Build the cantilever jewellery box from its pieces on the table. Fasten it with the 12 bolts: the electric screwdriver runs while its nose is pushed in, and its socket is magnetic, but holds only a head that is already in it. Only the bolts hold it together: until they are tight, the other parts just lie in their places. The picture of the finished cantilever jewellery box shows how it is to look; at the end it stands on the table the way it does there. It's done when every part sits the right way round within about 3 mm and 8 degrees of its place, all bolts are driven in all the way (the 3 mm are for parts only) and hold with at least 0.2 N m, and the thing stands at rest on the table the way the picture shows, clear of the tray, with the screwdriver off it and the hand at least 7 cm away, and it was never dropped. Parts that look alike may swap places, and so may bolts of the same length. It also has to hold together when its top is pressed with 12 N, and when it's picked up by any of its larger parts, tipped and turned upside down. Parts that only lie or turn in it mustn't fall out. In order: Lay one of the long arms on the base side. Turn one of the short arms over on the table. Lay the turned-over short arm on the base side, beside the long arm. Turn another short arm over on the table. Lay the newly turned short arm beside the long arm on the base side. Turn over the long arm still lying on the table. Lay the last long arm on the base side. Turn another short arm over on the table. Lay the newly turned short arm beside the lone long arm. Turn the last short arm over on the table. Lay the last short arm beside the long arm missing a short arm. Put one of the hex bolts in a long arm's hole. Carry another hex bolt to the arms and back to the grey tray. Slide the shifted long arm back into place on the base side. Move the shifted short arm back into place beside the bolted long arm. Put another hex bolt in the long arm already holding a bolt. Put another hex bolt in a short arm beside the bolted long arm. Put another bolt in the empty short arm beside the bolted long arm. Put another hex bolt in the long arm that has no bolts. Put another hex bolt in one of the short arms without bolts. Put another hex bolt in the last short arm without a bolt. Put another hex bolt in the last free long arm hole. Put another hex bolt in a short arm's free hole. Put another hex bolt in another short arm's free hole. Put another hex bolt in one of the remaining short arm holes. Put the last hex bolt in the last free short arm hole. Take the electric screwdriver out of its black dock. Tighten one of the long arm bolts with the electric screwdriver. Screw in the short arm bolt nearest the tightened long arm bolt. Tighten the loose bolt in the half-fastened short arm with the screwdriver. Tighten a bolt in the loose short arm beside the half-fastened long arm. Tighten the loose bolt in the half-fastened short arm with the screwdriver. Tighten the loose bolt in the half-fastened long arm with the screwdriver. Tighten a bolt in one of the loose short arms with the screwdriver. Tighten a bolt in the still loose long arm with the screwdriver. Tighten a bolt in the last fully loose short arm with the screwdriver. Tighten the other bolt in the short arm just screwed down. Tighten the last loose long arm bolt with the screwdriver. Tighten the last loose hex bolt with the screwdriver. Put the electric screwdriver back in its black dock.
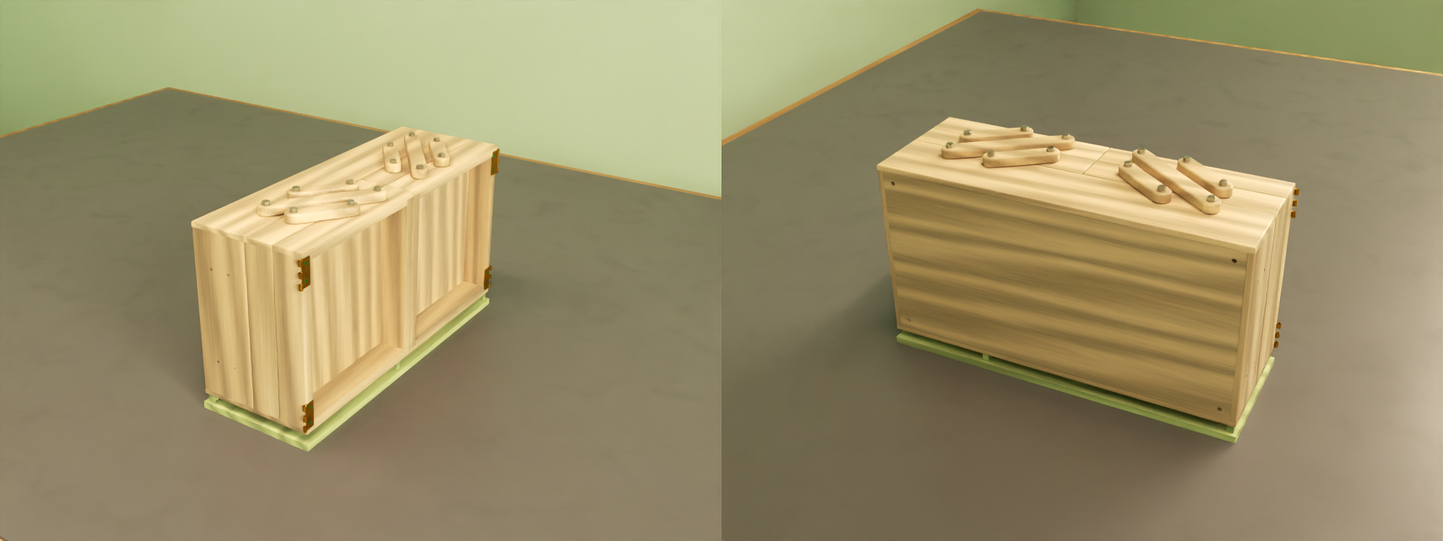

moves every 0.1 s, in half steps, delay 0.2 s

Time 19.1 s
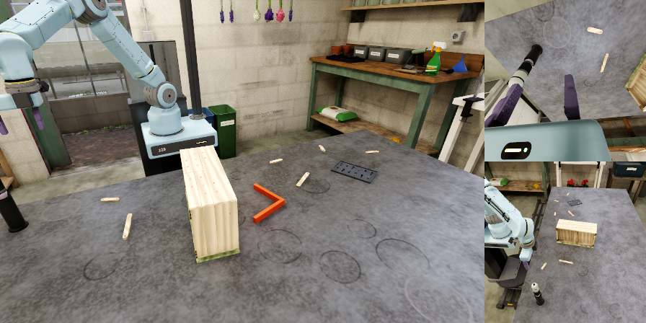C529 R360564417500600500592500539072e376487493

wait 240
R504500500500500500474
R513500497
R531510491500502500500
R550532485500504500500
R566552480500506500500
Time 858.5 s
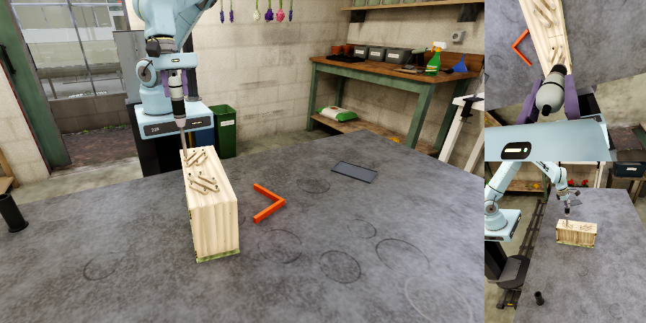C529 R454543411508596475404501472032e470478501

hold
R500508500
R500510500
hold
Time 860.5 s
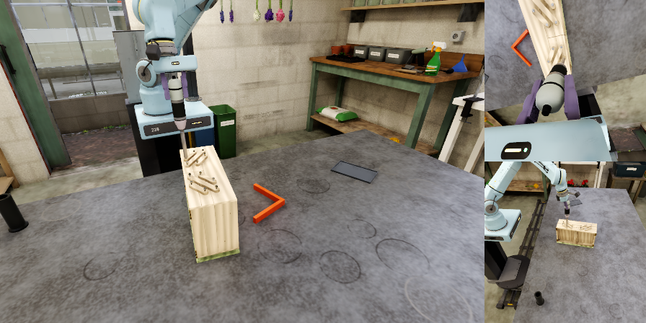C529 R454544411508596475404501472032e470479501

hold
R501510498
R501512498
hold
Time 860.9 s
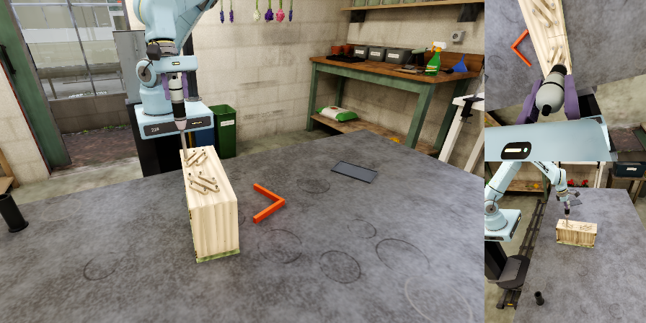C529 R454544411508596475404501472032e471479501

R500510500
hold
hold
R500512500
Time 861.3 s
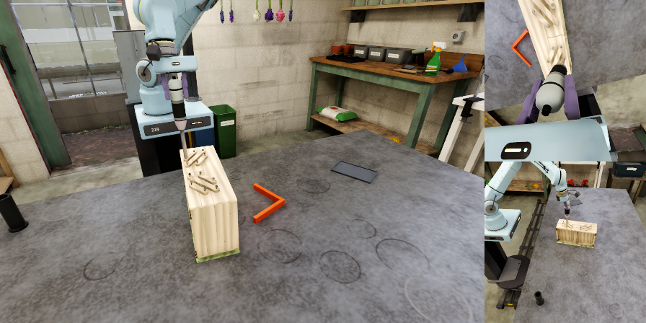C529 R454545411508596475404501472032e470479501

hold
hold
hold
hold
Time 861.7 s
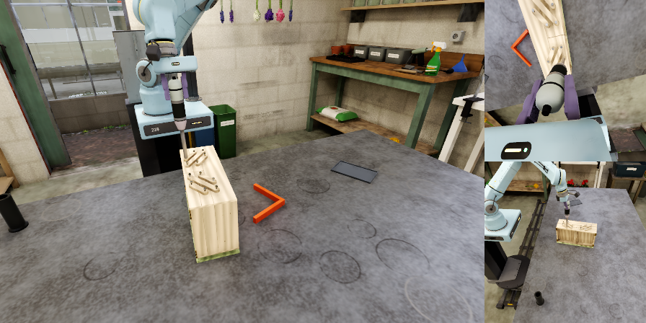C529 R454545411508596475404501472032e470479501

hold
hold
hold
hold
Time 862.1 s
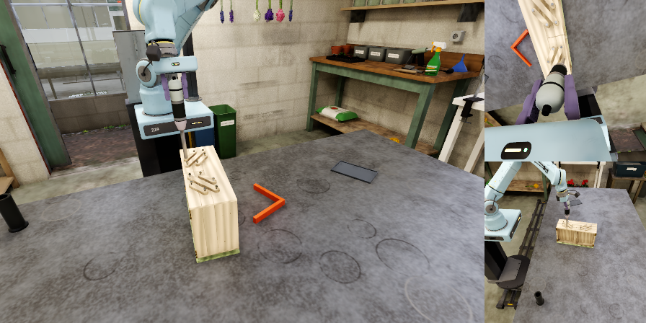C529 R454545411508596475404501472032e471479501

R501512498
hold
hold
hold
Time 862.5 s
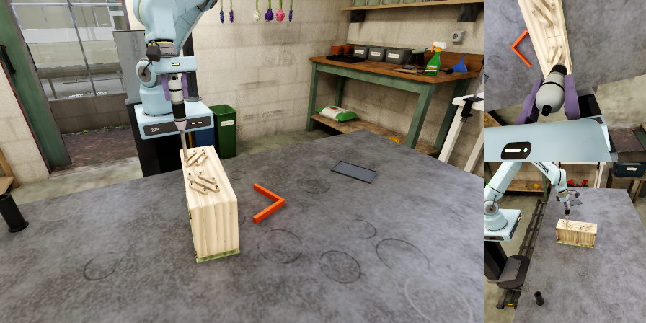C529 R454545411508596475404501472032e471479501

hold
hold
hold
hold
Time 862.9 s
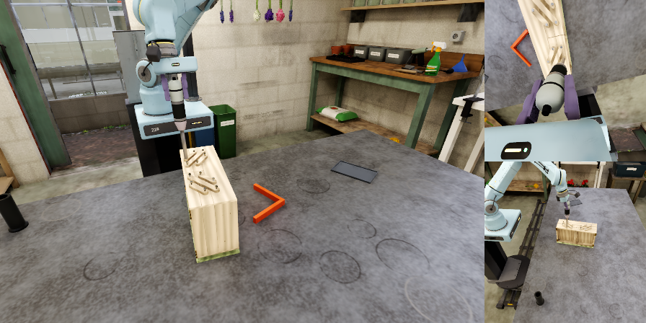C529 R454545411508596475404501472032e471479501

R500510500
hold
hold
R501512498
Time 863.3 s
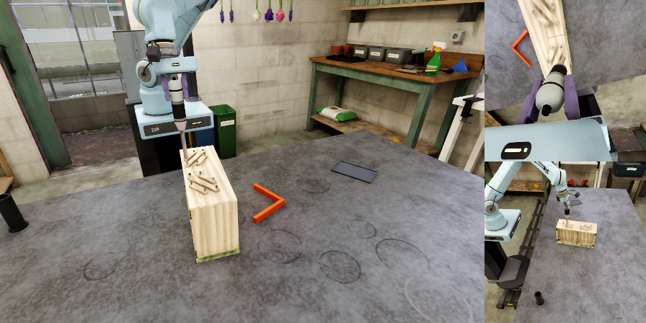C529 R454545411508596475404501472032e471479501

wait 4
R500510500
hold
hold
hold
R501512498
hold
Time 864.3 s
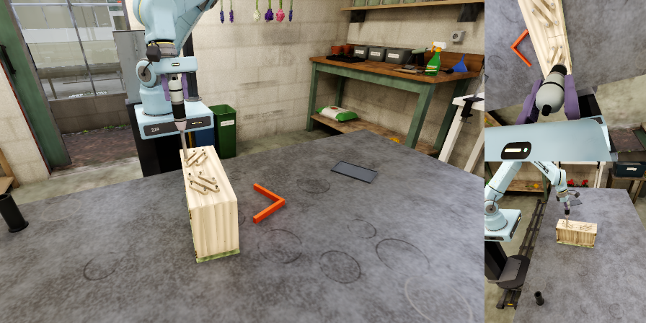C529 R454545411508596475404501472032e471479501

hold
Re464470500
hold
R500512500
